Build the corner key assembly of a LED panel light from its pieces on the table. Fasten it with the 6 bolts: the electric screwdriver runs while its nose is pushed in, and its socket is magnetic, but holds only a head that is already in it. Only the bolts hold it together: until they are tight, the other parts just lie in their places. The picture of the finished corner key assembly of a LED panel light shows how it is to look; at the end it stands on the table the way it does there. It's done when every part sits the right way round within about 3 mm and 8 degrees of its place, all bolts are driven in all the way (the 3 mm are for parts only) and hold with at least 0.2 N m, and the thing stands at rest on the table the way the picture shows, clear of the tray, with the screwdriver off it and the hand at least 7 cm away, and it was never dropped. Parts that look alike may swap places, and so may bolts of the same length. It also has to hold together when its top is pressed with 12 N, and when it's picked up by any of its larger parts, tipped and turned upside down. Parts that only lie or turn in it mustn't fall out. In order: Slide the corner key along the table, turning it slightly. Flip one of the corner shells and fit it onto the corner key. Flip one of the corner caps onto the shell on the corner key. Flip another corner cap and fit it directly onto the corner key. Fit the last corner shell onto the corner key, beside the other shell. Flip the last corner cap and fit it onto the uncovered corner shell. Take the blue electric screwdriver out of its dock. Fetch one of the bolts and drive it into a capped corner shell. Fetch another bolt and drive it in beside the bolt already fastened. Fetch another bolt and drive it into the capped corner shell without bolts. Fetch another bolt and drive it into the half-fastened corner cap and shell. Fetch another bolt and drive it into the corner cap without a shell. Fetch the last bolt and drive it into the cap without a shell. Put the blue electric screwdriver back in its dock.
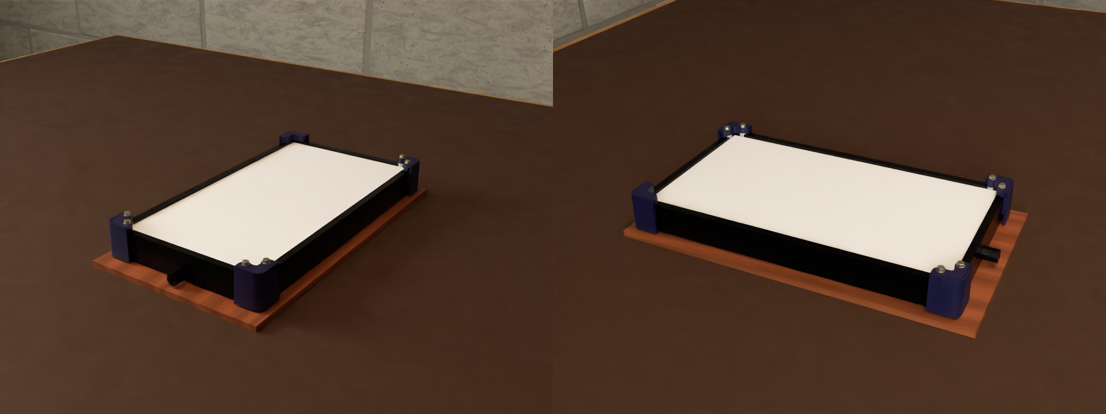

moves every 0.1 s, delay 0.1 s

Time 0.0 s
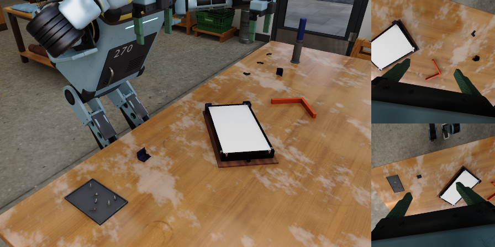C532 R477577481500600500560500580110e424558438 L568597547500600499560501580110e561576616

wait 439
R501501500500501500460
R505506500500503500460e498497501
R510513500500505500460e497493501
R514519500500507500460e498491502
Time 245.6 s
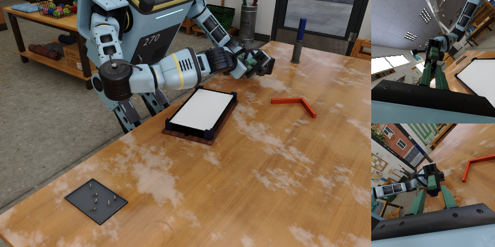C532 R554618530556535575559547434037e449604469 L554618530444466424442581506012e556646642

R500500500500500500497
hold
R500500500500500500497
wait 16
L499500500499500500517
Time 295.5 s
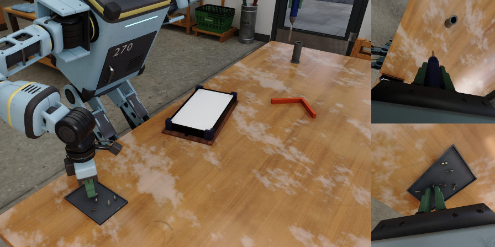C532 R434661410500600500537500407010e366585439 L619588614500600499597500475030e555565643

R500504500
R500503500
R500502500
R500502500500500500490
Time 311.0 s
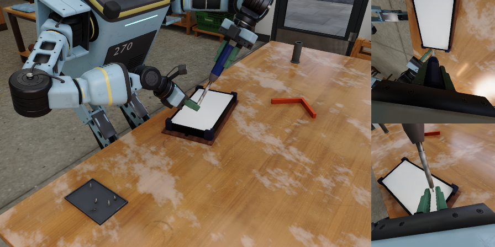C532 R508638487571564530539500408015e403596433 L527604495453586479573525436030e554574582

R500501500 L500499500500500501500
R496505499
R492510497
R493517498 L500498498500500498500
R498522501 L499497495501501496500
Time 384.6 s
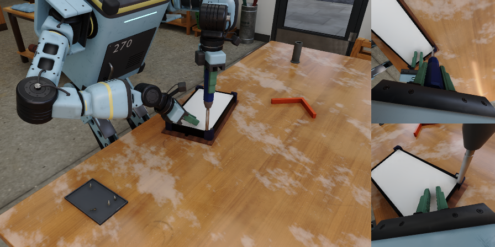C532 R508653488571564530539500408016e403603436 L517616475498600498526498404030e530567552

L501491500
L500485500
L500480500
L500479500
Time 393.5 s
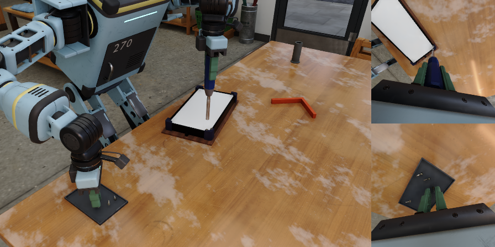C532 R440658400500600500513500401012e376583436 L517605475498600498526499404030e528560552

R494491499
R496494499
R497496500
hold
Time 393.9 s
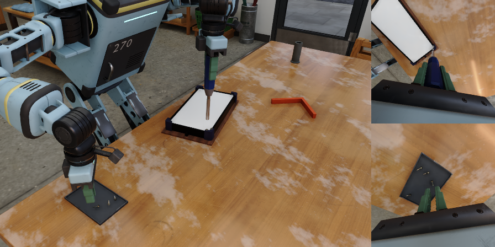C532 R438654399500600500513500401012e373581437 L517605475498600498526499404030e528560552

R499499500
R500499500
hold
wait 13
R500503500
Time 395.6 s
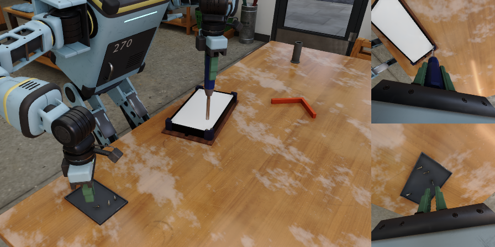C532 R437654399500600500513500401012e372581437 L517605475498600498526499404030e528560552

R500509500
R501514500
R501515500
R500514500
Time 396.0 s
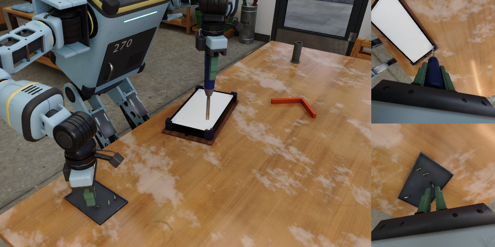C532 R438658399500600500513500401012e373582437 L517605475498600498526499404030e528560552

R500510500
R500507500
R500505500
R500504500
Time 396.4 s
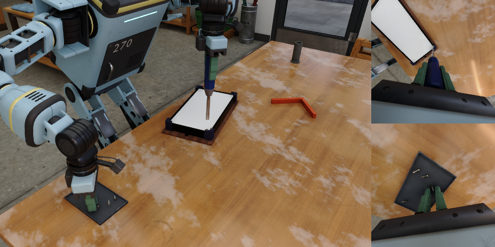C532 R438663399500600500513500401012e375584436 L517605475498600498526499404030e528560552

R500503500
hold
R500502500500500500488
hold
hold
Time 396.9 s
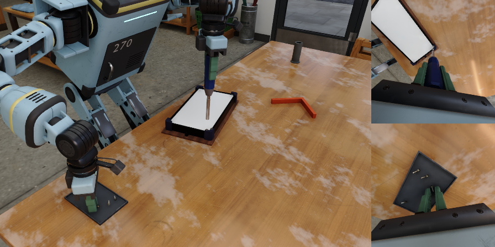C532 R438663399500600500513500401002e375584436 L517605475498600498526499404030e528560552

hold
hold
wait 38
R500497500 L499499501500498500500
R500490500 L498498503499496500500
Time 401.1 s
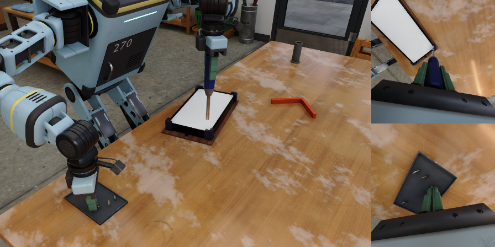C532 R438663399500600500513500401002e375584436 L517605475498600498526499404030e528560552

R503481504501498500500 L497497507497493500500
R508475511504496500500 L496497511497490501500
R514478519507492499500 L494497513497487501500
R520486526509489498500 L493497514496484502500
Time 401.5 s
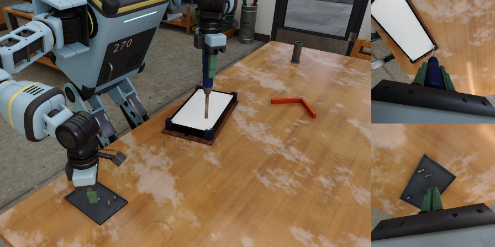C532 R440654402500600504518504402002e374582436 L516604478498600494539495408030e534560557

R523493532511487497500e512498496 L493496515495483502500
R524496535512486497500 L493496516495483503500
R525497535511486496500 L492496517495482503500
R525498535512486495500 L492496517495482503500
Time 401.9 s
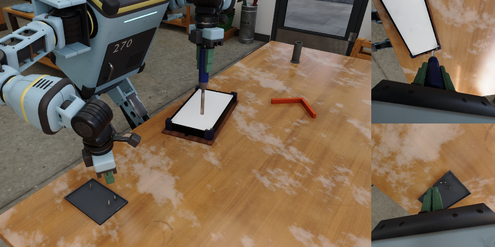C532 R449651415502598518535516408002e379582435 L513603484497599487559491420030e540559563

R524498535512486494500 L492496517495482504500
R524498534511486494500 L493496516496482505500
R526497535511486493500e519503497 L493496516496482505500
R525497535512487493500 L492496516495483505500
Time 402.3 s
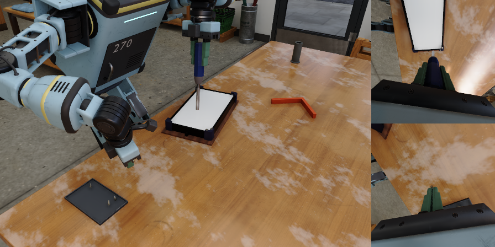C532 R460650430504594535556527422002e386584433 L509602492497598479579490440030e546559571

R524497535512488492500 L492496516495483505500
R524498535511488492500 L494497515496485504500
R525497535511488491500 L495497512497488504500
R525496536511488490500 L496498509498491504500
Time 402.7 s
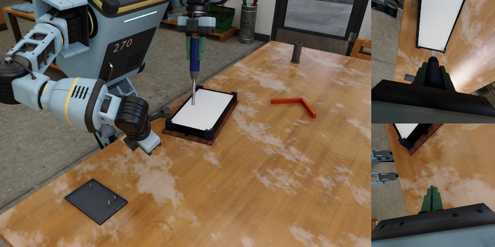C532 R471649445506585552573531439002e394587433 L506601498496596471592492462030e550558579

R525497535511488489500e520508500 L497498506498494502500
R525497534511489489500 L497498504499496501500
R525496534511490489500 L498498503499497501500
R525496533511490489500 L499498502499498501500
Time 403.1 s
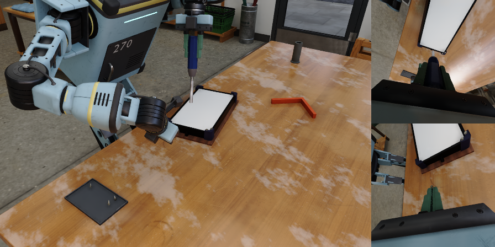C532 R484648463508573568589526461002e406593433 L505600502496595468596495473030e551559582

R524497533511491488500 L500499502499498501500
R524497534511491487500
R523496532510492488500
R521496528509494489500e519511507
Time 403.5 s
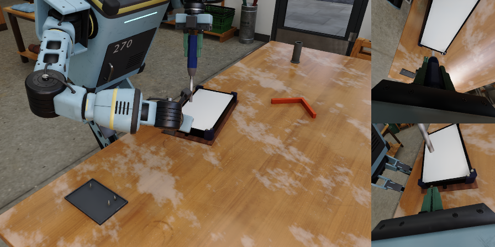C532 R495646478509559580597514479002e415600436 L505600502496594467597496475030e552559582

R517496523507495491500
R512497519505496493500
R508498513503498495500
R506497509503499496500
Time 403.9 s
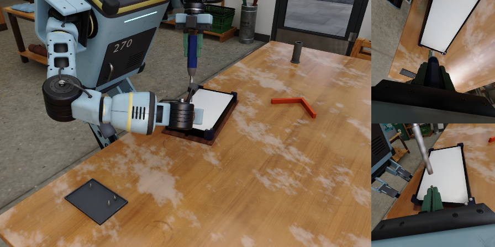C532 R501645486510550586599504486002e420603438 L505600502496594467597496475030e552559582

R504497507
R502498505501499499500
R501498504
R501498502
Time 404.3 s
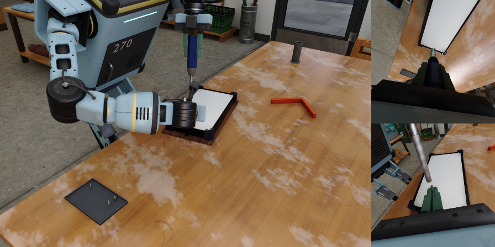C532 R503643489511547587599500488002e422604439 L505600502496594467597496475030e552559582

R500498501
hold
R500500500
hold
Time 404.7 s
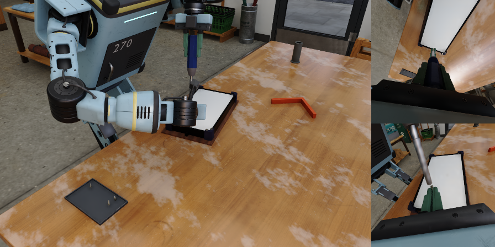C532 R503643490511547587599500488002e422604439 L505600502496594467597496475030e552559582

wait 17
R500499499
R499495497
R498492496
R498492497
R499494499
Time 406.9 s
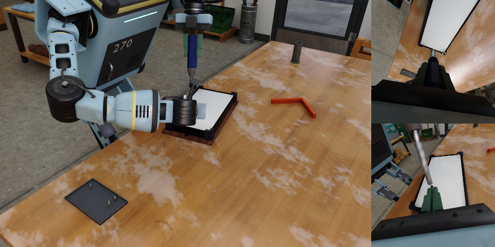C532 R503641489511547587599500488002e421603438 L505600502496594467597496475030e552559582

R500495500
R501496501
R501497501
R500498501 L500499500500495502500
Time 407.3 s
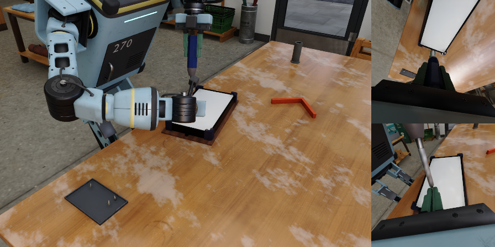C532 R503639489511547587599500488002e421602438 L505600502496594467597496475030e552559582

R500498500 L500499500501482506500
L500500500501471509500
R499499500 L500500500501468510500e499495500
R498499501 L500500500502468511500
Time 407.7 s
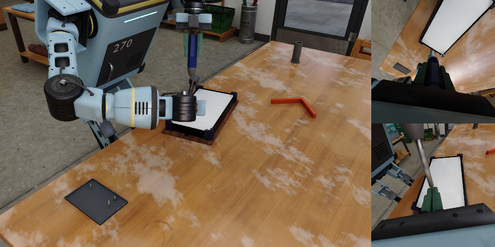C532 R503638489511548587599500488002e421602438 L505600502496594467600504500030e552558582

R500500501 L500500500502467511500
L500501501501468510500e499496501
R501499500 L501499501501468510500
L500499501501479507500
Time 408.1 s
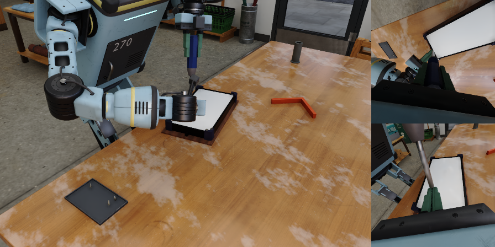C532 R503639489510547588599500488001e421602438 L505600502496594467583522552030e552557583

L500498500500505498500
R499500500 L500500500499528490500
L500500500499538487500e500501499
L500499500498541486500
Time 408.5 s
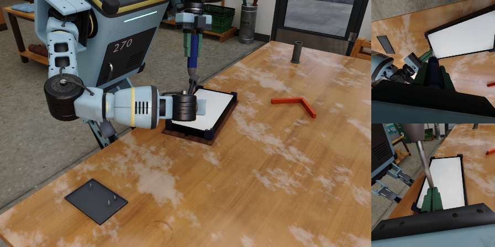C532 R503638489511547587599500488002e421602438 L505600502496594467587520545030e552557583

R500499500 L500499500498542485500
L500500500499534488500
R500499500
L500500500500501499500
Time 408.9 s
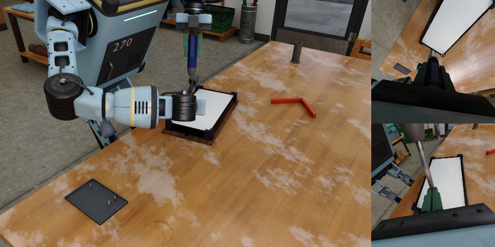C532 R503638489511547587599500488001e421601438 L505600502495594467599500485030e552559582

hold
hold
hold
hold
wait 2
